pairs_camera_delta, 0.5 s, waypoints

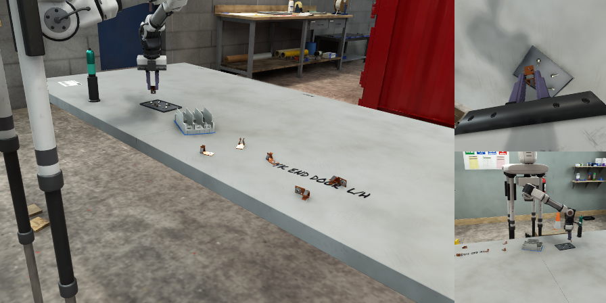R -299 -262 1589, -5 88 48, 99 -2 14, 19. Base. Camera 1210, 4 -92 -38

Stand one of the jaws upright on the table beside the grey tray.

position x=+18 y=+35 z=-77 rotation rx=-26.5 ry=-15.7 rz=-16.1 grip=-6 | base forward=+0 left=+0 turn_left=+0.0
